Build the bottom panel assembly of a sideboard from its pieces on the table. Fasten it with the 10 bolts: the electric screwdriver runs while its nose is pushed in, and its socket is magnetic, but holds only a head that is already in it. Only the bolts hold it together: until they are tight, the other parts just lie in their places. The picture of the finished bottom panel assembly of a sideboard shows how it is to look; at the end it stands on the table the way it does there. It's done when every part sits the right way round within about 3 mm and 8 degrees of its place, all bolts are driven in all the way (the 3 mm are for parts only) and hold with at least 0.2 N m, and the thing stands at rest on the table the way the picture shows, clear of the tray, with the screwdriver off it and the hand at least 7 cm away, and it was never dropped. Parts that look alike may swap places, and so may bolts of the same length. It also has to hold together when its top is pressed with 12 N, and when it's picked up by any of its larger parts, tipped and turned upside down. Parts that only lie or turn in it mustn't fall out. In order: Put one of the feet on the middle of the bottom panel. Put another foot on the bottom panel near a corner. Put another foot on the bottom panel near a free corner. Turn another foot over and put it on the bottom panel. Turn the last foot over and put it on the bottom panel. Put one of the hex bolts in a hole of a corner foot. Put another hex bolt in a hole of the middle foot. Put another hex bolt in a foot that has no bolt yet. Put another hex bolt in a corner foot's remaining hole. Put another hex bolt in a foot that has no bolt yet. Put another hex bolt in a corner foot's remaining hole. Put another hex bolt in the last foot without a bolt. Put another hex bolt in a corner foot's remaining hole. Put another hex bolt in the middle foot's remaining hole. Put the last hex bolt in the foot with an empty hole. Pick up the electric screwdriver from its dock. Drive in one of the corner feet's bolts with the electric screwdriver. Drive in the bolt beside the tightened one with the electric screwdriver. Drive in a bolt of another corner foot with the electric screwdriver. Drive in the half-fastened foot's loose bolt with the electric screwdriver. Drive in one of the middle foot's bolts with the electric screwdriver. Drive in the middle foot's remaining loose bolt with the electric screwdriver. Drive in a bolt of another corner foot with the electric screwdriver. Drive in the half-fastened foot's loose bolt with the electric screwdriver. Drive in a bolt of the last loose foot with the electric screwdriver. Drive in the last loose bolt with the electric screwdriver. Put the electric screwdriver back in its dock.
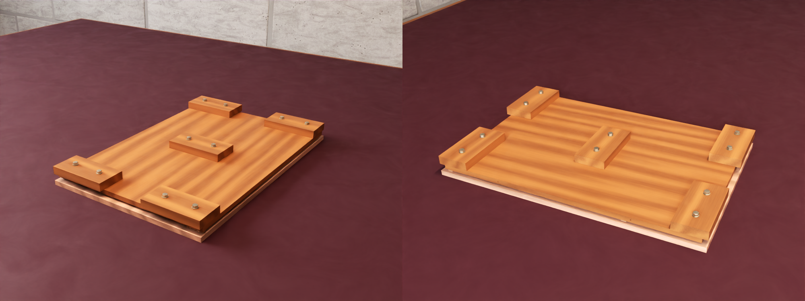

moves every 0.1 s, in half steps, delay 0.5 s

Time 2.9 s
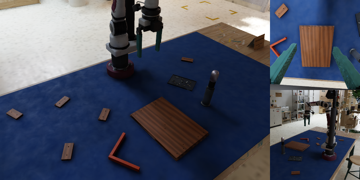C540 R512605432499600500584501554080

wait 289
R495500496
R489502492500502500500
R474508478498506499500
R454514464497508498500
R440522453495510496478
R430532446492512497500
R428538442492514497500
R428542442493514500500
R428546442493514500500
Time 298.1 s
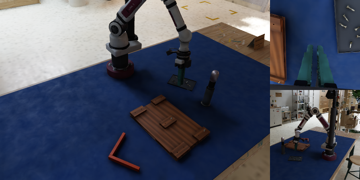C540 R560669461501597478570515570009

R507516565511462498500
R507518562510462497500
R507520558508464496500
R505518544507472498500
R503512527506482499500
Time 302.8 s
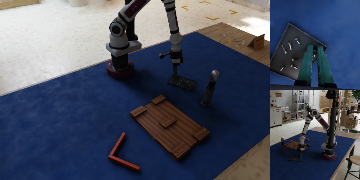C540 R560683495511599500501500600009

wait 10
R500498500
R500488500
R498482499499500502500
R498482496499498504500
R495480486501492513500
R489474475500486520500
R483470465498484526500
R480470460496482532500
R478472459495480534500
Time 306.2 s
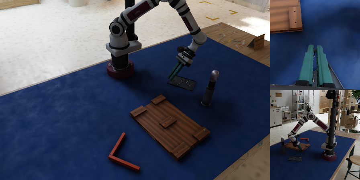C540 R545666467444578472455500589006

R478508459478478526500
R478512459478478523500
R480516460476480522500
R482520464477480521500
R484518471483482517500
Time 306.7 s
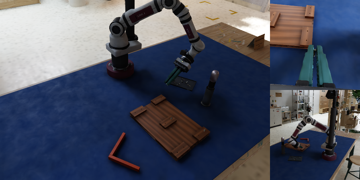C540 R540666457435556449439500579006

R490514480487488511500
R495510489494494505500
R498504496
hold
hold
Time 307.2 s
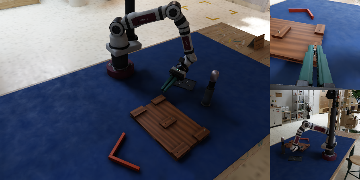C540 R535669446436530429426501567006

hold
hold
hold
hold
hold
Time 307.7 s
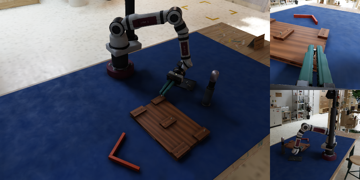C540 R533672444439523424422500563006

R500502500
R499504502501500498500
R499506502
hold
R500506500
R500506500
R500506500
R500506500
R500506500
R500506500
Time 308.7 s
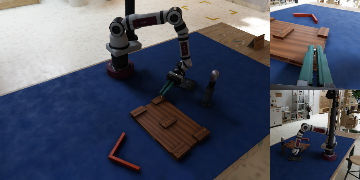C540 R533672444439524424422501563006

R500506500
R500506500
R500506500
R500504500
R500502500
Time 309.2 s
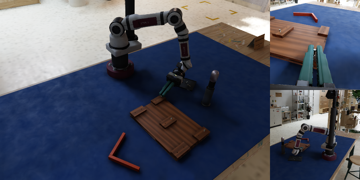C540 R533674444439524424422501563006

R500502500500500500514
R500502500500500500506
R500500500
hold
hold
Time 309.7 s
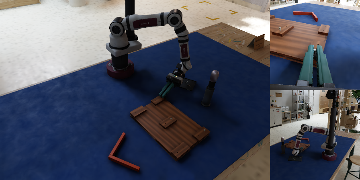C540 R533675444439524424422501563006

hold
hold
hold
hold
hold
